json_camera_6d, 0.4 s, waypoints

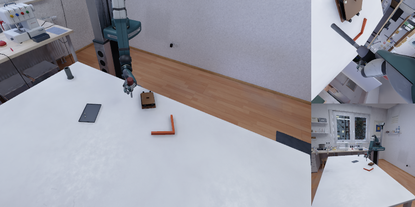R -178 -65 921, -44 76 -48, 90 38 -23, 0, tips 35 65 102, 20 40 65, 5 40 64. Base. Camera 780, 2 -70 -71
{"arm": {"position": [-0.178, -0.065, 0.921], "rotation": [-0.008, 0.527, 0.850, 0.896, 0.381, -0.227], "gripper": 0.000, "thumb": [0.035, 0.065, 0.102], "index": [0.020, 0.040, 0.065], "middle": [0.005, 0.040, 0.064]}, "base": [0.000, 0.000, 0.000]}

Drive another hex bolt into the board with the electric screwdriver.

{"arm": {"position": [-0.289, 0.009, 0.901], "rotation": [0.025, 0.145, 0.989, 0.808, 0.580, -0.106], "gripper": 0.000, "thumb": [0.034, 0.066, 0.102], "index": [0.022, 0.049, 0.059], "middle": [0.006, 0.046, 0.059]}, "base": [0.000, 0.000, 0.000]}
